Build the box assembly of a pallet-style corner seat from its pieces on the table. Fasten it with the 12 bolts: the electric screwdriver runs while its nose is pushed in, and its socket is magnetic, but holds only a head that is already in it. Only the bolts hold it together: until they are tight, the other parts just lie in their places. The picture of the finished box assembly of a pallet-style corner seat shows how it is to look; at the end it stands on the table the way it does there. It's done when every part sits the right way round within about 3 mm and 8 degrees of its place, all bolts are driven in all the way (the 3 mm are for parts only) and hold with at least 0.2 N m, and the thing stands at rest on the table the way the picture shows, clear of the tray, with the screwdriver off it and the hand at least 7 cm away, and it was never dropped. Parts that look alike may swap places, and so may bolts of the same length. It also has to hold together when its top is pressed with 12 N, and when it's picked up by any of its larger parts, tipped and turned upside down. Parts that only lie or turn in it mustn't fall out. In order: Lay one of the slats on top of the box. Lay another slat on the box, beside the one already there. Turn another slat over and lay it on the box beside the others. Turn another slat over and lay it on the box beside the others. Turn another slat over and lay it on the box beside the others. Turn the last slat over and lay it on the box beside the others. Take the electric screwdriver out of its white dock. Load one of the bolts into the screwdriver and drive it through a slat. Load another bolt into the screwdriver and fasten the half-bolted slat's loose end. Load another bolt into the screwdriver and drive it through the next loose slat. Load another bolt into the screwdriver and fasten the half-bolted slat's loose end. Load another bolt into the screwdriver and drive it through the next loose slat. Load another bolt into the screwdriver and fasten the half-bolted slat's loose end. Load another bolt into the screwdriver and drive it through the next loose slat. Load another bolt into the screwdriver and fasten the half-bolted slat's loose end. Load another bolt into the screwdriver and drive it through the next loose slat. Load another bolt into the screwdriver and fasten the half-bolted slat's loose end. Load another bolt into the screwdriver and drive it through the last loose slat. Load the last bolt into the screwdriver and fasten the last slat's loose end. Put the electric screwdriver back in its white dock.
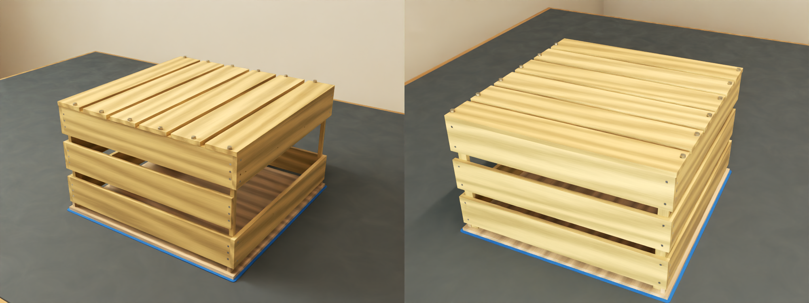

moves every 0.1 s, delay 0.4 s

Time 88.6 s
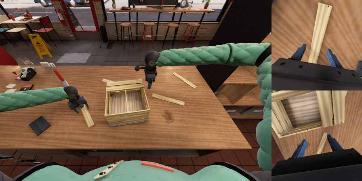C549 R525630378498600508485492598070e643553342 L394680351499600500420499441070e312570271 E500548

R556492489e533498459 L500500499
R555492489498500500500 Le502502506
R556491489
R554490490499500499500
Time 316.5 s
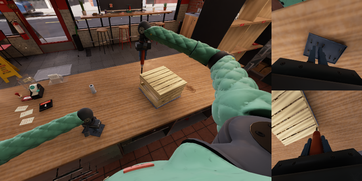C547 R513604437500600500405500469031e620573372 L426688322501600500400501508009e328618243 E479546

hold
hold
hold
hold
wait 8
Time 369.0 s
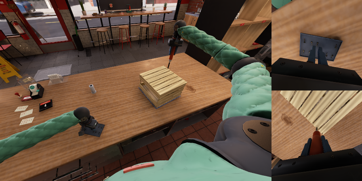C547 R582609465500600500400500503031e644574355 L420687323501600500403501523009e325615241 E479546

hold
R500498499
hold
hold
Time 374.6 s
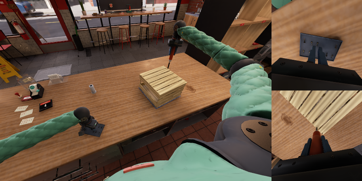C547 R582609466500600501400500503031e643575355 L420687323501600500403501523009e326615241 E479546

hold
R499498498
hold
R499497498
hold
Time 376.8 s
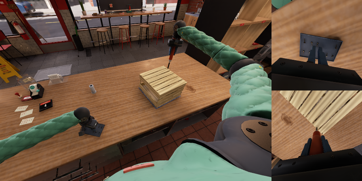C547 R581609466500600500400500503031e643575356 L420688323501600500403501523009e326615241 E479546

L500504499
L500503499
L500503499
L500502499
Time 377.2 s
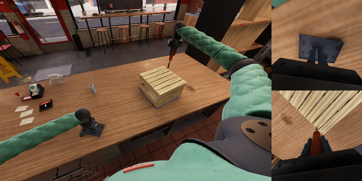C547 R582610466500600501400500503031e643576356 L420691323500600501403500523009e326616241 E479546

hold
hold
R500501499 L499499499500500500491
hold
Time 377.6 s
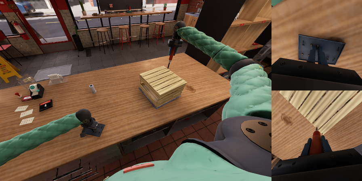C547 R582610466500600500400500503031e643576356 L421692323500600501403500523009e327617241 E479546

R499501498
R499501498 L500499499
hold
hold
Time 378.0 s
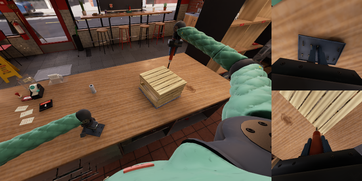C547 R582610466500600500400499503031e643576356 L420693323500600501403500523002e327617241 E479546

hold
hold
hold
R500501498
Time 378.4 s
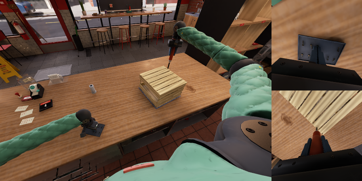C547 R582610466500600500400500503031e643576356 L421693323500600501403500523002e327617241 E479546

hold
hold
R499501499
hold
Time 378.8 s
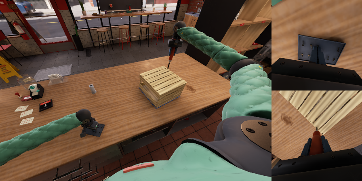C547 R582610466500600500400500503031e643576356 L421693323500600501403500523002e327617241 E479546

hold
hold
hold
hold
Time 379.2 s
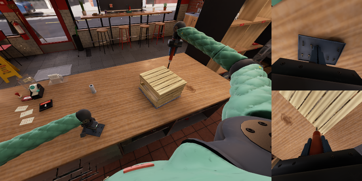C547 R582610466500600500400500503031e643576356 L421693323500600501403500523002e327617241 E479546

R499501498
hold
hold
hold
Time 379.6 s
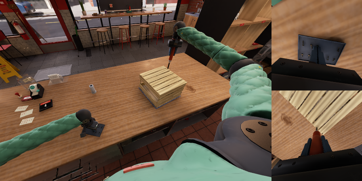C547 R582610466500600500400500503031e643576356 L421693323500600501403500523002e327617241 E479546

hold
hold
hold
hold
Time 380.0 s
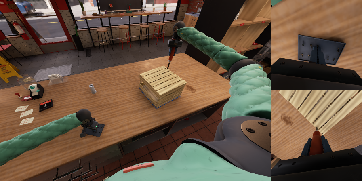C547 R582610466500600500400500503031e643576356 L421693323500600501403500523002e327617241 E479546

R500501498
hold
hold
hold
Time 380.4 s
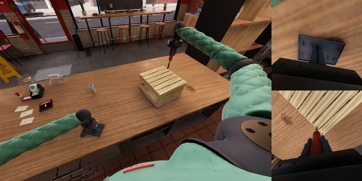C547 R582610466500600500400500503031e643576356 L421693323500600501403500523002e327617241 E479546

R499501498
hold
hold
hold
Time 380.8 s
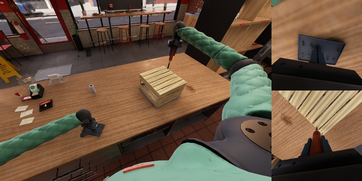C547 R582611466500600500400500503031e643576356 L421693323500600501403500523002e327617241 E479546

R499501499
hold
hold
R500501498
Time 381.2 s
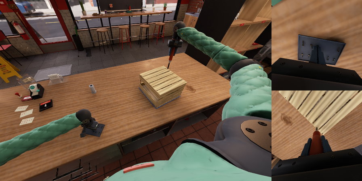C547 R582611466500600501400500503031e643576356 L421693323500600500403500523002e327617241 E479546

hold
hold
R499501498
hold
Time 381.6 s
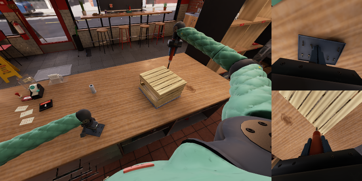C547 R582611466500600500400500503031e643576356 L421693323500600500403500523002e327617241 E479546

hold
hold
R499501498
hold
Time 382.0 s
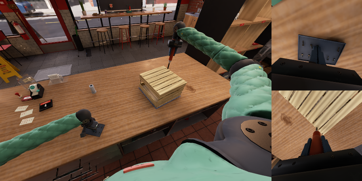C547 R582611466500600500400500503031e643576356 L421693323500600501403500523002e327617241 E479546

hold
hold
hold
hold
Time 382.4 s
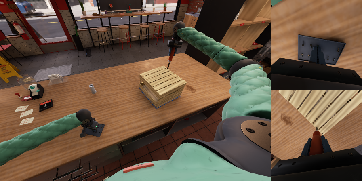C547 R582611466500600501400500503031e643576356 L421693323500600501403500523002e327617241 E479546

hold
hold
hold
R499499498
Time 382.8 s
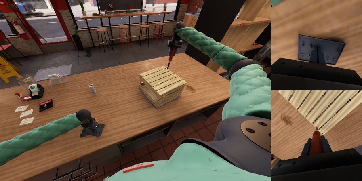C547 R582611466500600501400500503031e643576356 L421693323500600501403500523002e327617241 E479546

R499498498
R499498498
R500498498
hold
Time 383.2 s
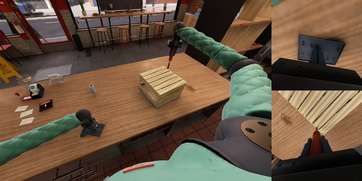C547 R582611466500600501400500503031e643576356 L421693323500600501403500523002e327617241 E479546

hold
hold
hold
hold
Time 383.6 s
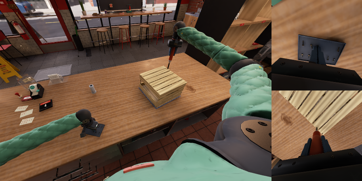C547 R582610466500600500400500503031e643576355 L421692323500600500403500523002e327617241 E479546

hold
hold
hold
hold
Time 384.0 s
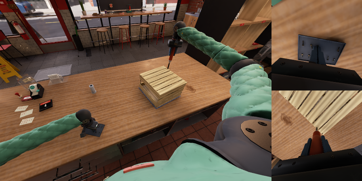C547 R582610466500600501400500503031e643576355 L421692323500600501403500523002e327617241 E479546

hold
hold
hold
hold
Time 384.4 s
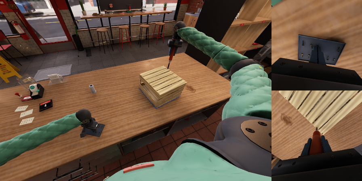C547 R582610466500600501400500503031e643576355 L421692323500600501403500523002e327617241 E479546

hold
hold
hold
hold
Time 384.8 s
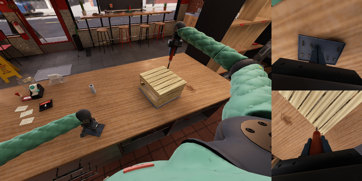C547 R582610466500600501400500503031e643576355 L421692323500600501403500523002e327617241 E479546

hold
hold
hold
hold
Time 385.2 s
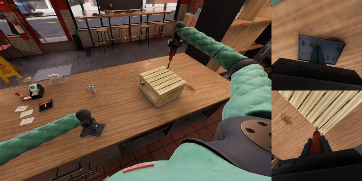C547 R582610466500600501400500503031e643576355 L421692323500600501403500523002e327617241 E479546

hold
hold
hold
hold
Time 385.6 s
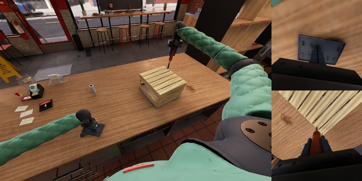C547 R582610466500600501400500503031e643576355 L421693323500600501403500523002e327617241 E479546

hold
hold
hold
hold
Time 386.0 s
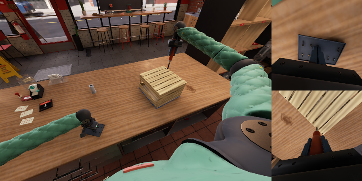C547 R582610466500600501400500503031e643576355 L421693323500600501403500523002e327617241 E479546

hold
hold
hold
hold
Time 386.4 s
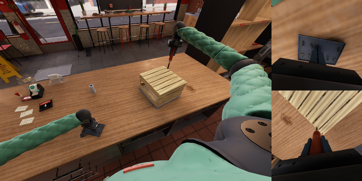C547 R582610466500600501400500503031e643576355 L421693323500600501403500523002e327617241 E479546

hold
hold
hold
hold
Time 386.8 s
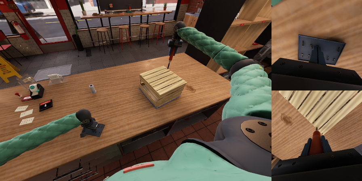C547 R582610466500600501400500503031e643576355 L421692323500600501403500523002e327617241 E479546

hold
hold
hold
hold
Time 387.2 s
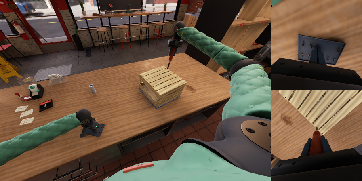C547 R582610466500600501400500503031e643576355 L421692323500600501403500523002e327617241 E479546

hold
hold
hold
hold
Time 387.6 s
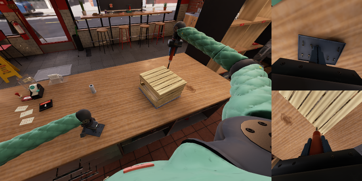C547 R582610466500600501400500503031e643576355 L421693323500600501403500523002e327617241 E479546

hold
hold
hold
hold
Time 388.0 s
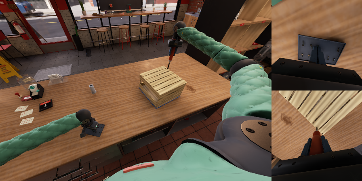C547 R582610466500600501400500503031e643576355 L421693323500600501403500523002e327617241 E479546

R499498499
R499496499 L501495501
R499494498 L504490504500499499500
R499491498 L510484509500496498500
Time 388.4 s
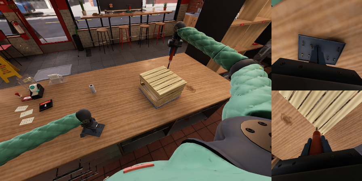C547 R582610466500600501400500503031e643576355 L421693323500600501403500523002e327617241 E479546

R499488498 L516479514500493497500e508501522
R499487498 L522476522499488496500
R499488498 L527474530498483494500
R498489496 L531476532498479492500
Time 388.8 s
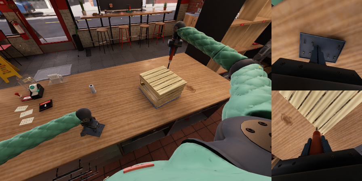C547 R581610466500600500400500503031e643576355 L422690325501600500402500522002e327617241 E479546

R495489491 L533478534498476491500
R490487482500500502500 L534479535497475491500
R484486474500500505500 L533479535496476492500e527513535
R479488466501501509500 L533479534495477492500
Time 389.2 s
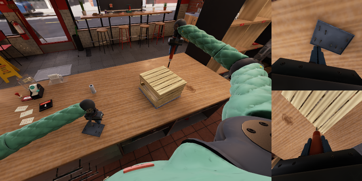C547 R581606465500600500400500503031e643575356 L432680336508600499400508502002e331619252 E479546

R474491460501501511500 L534479534494476492500
R470495456500500514500 L535480534493476491500
R468498456500500516500 L534480534493477492500
R468500456501501517500 L534481534493477492500
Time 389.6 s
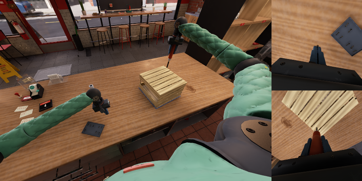C547 R576602457495600501400495503031e646574352 L446672351520598498408518466002e341625264 E479546

R469501456501501517500 L534481534492477492500e534508532
R469502456500500516500 L534481534491478492500
R468503457500500516500 L534480534490478492500
R468504458501500517500 L534482533490478492500
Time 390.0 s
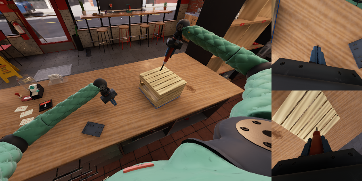C547 R563602439475597502403474504031e655573343 L461663367533594497428523434002e353631277 E479546

R468505459501500517500 L533482532489479492500
R468506461500500516500 L534482531489480493500
R469507466500500514500 L532483528490483494500
R472508472500500511500 L528485525492486495500
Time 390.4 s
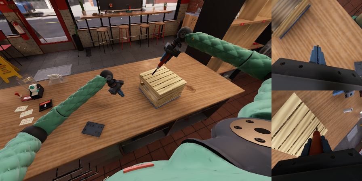C547 R550604421453588503412453504031e664571332 L475655382545589496457518411002e367634290 E479546

R477509477500501509500e501501499 L523488520494489496500e527495519
R483507483500500506500 L517491513496493497500
R487505488501500503500 L513492508
R491504493 L508494504500499499500
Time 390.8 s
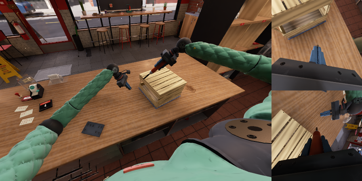C547 R537607406435576504424435504031e670568324 L489648396554584496485505401002e382635300 E479546

R495501497500500501500 L504496502
R498499498 L501498500
hold
hold
